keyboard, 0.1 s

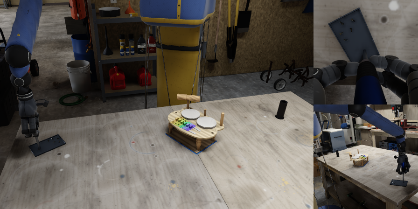R -559 691 947, -1 100 -4, 21 -4 -98, 11, tips 0 -19 157, 15 15 159, -15 14 160. Base. Camera 793, 0 50 87, 100 0 0

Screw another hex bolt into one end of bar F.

> r1 s3 q5 x10
